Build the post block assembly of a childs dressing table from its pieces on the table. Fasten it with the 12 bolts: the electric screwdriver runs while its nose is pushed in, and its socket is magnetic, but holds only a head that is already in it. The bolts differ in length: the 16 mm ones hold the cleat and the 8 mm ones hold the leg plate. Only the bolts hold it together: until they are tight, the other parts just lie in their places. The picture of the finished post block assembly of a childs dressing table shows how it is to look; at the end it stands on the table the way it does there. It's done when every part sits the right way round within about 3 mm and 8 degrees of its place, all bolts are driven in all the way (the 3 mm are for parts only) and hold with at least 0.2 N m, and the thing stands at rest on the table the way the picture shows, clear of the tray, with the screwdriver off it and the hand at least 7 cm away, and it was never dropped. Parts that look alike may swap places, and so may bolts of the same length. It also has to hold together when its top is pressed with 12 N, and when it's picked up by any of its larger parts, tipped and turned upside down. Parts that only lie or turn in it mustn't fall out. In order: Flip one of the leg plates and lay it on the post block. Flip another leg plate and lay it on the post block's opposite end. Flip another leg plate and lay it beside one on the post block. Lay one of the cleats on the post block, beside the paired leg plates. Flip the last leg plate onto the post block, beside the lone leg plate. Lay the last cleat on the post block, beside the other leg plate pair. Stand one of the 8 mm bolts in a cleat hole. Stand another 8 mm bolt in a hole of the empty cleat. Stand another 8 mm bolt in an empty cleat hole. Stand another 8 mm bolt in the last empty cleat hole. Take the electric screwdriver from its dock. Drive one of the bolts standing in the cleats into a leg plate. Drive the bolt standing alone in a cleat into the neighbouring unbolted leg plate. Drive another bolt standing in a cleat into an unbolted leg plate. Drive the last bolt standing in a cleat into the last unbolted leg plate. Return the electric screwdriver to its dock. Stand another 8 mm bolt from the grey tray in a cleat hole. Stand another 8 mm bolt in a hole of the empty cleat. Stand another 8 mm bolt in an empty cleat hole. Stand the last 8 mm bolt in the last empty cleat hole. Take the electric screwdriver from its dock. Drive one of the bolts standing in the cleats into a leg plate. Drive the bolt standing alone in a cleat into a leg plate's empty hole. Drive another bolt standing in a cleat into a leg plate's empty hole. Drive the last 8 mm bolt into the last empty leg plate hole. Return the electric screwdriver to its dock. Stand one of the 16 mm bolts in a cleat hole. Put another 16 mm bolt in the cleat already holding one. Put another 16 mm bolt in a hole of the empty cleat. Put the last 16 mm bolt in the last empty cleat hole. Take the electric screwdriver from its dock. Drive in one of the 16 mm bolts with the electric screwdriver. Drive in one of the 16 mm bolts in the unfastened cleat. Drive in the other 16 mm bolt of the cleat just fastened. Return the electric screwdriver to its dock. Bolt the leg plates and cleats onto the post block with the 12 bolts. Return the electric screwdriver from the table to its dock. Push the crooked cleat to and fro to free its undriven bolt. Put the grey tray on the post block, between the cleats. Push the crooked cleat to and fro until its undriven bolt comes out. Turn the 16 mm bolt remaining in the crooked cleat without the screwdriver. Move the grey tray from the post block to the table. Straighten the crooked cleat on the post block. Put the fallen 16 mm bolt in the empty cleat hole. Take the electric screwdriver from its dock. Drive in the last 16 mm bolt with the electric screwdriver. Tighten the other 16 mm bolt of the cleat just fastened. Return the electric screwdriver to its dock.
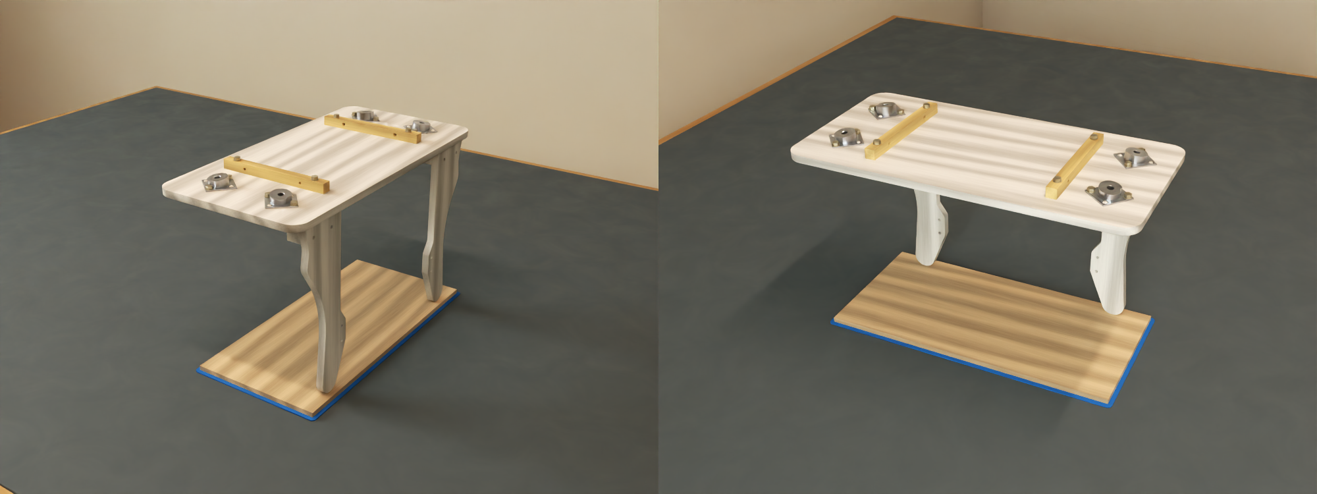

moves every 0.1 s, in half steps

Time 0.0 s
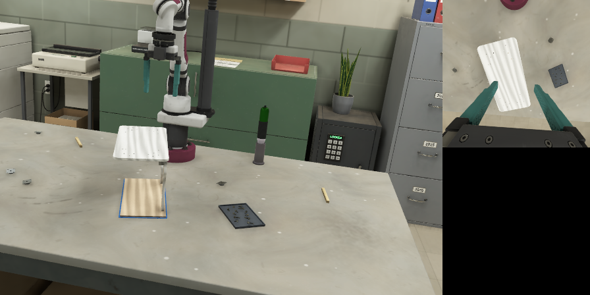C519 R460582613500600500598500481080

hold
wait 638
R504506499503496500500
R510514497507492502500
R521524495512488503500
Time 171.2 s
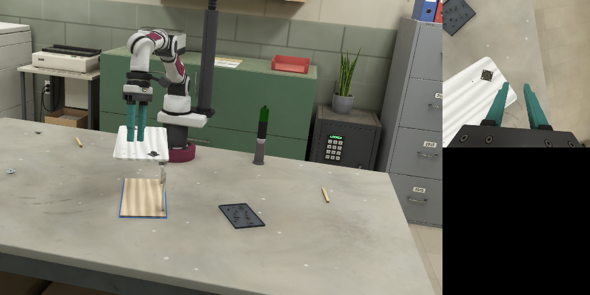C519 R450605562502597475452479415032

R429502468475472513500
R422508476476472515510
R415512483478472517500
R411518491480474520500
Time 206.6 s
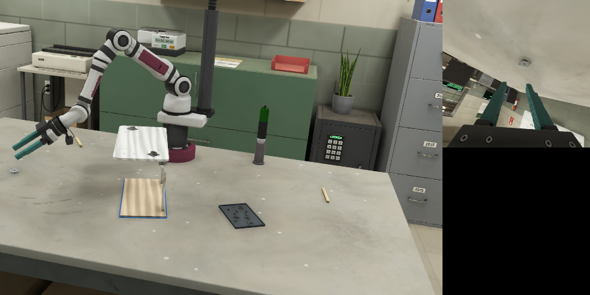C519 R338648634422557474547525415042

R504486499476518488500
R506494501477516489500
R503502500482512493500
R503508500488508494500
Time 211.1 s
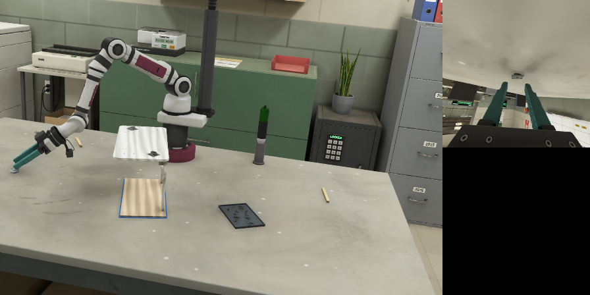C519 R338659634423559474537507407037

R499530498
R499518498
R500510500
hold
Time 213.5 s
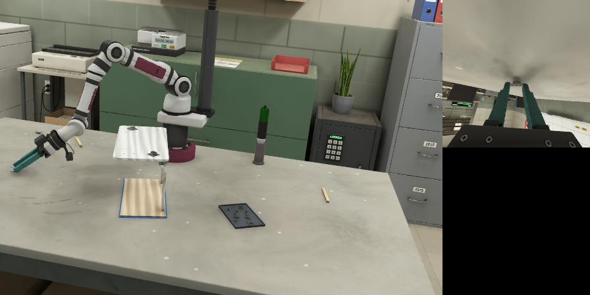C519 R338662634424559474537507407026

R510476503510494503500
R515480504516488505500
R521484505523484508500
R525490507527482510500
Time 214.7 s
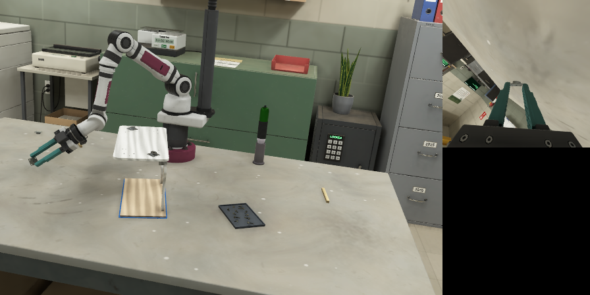C519 R352656638422557476560559445026

R522496509532480509500
R522496509530480510500
R522496509530480510500
R519496506530480510500
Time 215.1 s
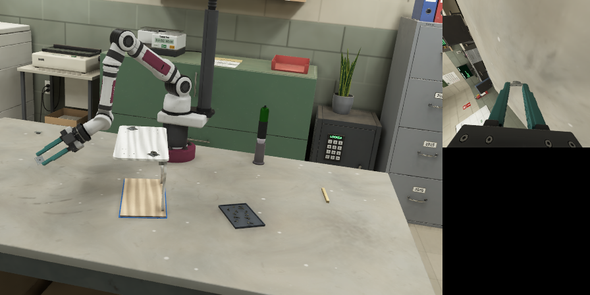C519 R357654640421556477561574472026

R519498506530480510500
R519500506530480510500
R518498504530480510500
R518500504531480512500
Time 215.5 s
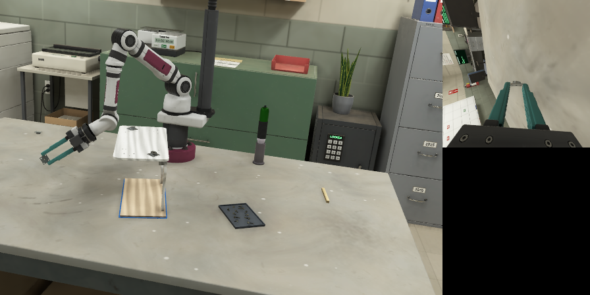C519 R361654641420555477557582499026

R515500504530480513500
R515500504530480510500
R514500502530482510500
R513502500531482512500
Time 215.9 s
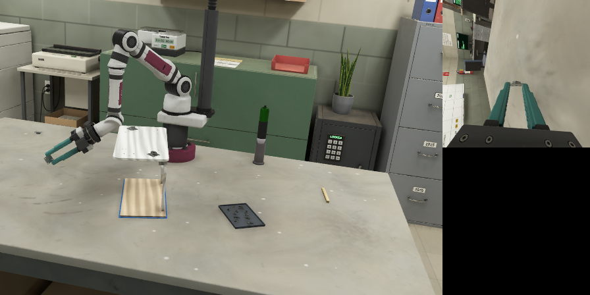C519 R364654642418553477548584525026

R513502500531480512500
R513502500530480510500
R512502499528480511500
R510502500530482513500
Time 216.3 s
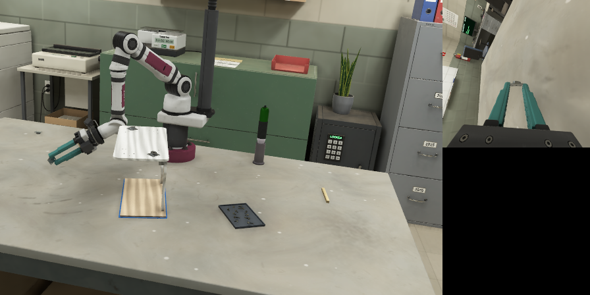C519 R367654642417551477537581546026

R510504500531482512500
R509504498531482512500
R509504496530480513500
R508504497530480513500
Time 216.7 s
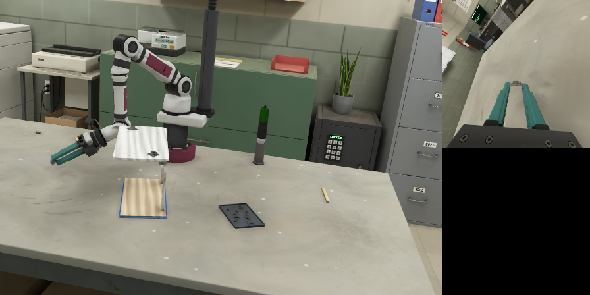C519 R369655641416548476522571567026

R508504497531482512500
R508504494530482513500
R507504492530482513500
R507504492530482513500
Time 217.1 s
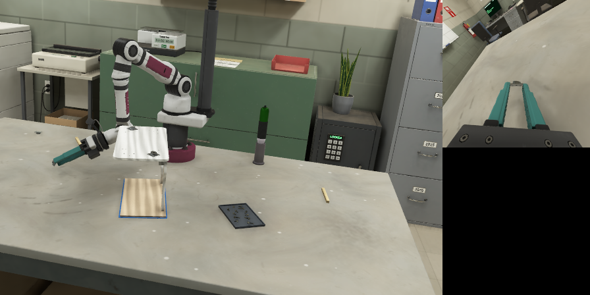C519 R370656640414545475503553585026

R506504491530482513500
R507504490530482513500
R507504490531480515500
R507504490531482515500
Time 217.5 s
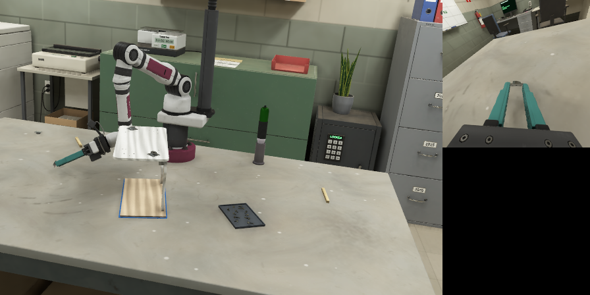C519 R372657638413542473486533593026

R506504491531482515500
R507504490529482516500
R507506490528484514500
R507508490525486514500
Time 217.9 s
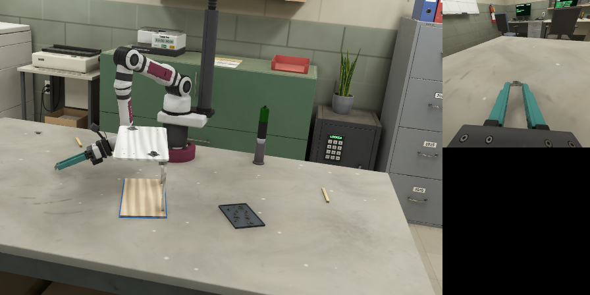C519 R374658636412538471473511596026

R504512492521488512500
R504518495515492506500
R503518498508494504500
R502516499
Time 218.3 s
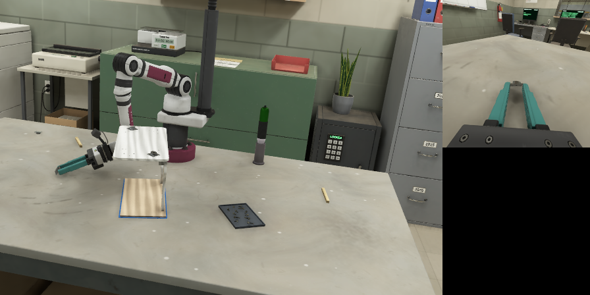C519 R374661635412536469467500594026

R500514500
R500510500
hold
hold
R499502498502500499511
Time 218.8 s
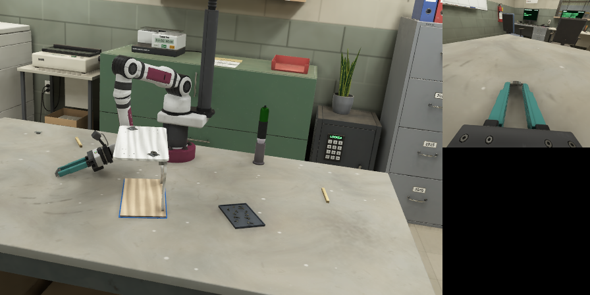C519 R374663635412536469467500594026

hold
hold
hold
hold
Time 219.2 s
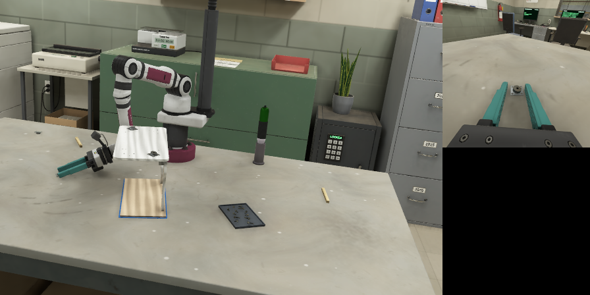C519 R374663635412536469467500594037

hold
hold
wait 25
R500498500
R500492500
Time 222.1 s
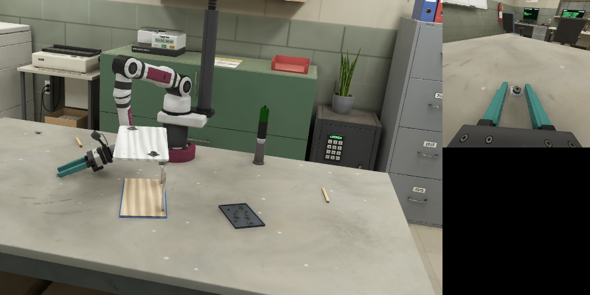C519 R374663635412536469467500594037

R500480500497502500500
R502466503496502498500
R504454505492502493500
R505446506487506490500
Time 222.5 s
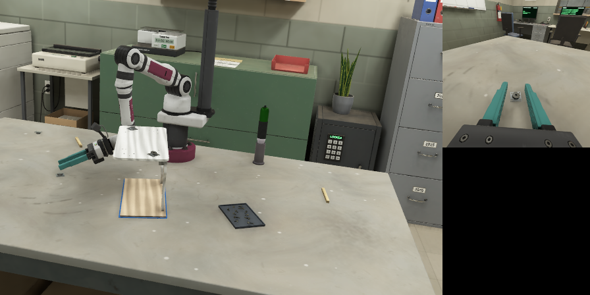C519 R375655635413538469468505595037

R504444505480508487500
R503450500475510483500
R500460497473512480500
R500470493473512477500
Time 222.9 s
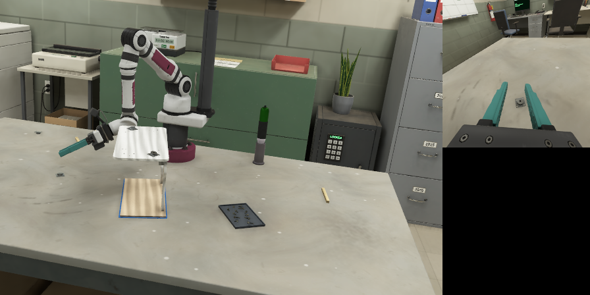C519 R375645636416544468478525594037

R500478487473510477500
R500486483475510476500
R499492478474510475500
R501498477475510473500
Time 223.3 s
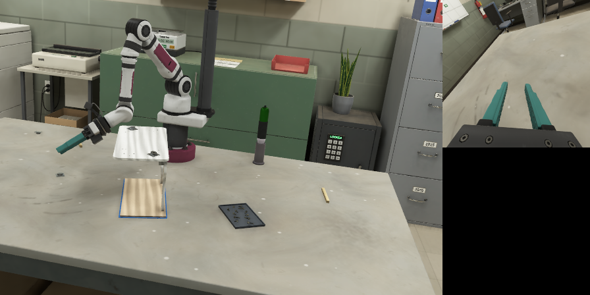C519 R375643632423553465491545589037

R501500477477510472494
R501504474479510471500
R500508473480510470500
R500510473482508469500
